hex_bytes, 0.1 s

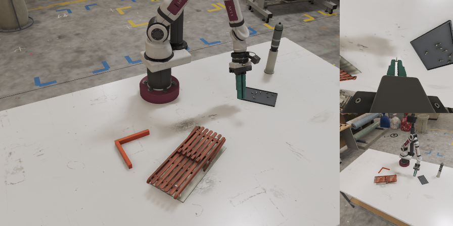R 285 770 1058, 9 93 -36, 89 9 45, 6. Camera 827, 0 63 78, 100 0 0

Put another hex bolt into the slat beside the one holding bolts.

79275482C84A74B85FFFB
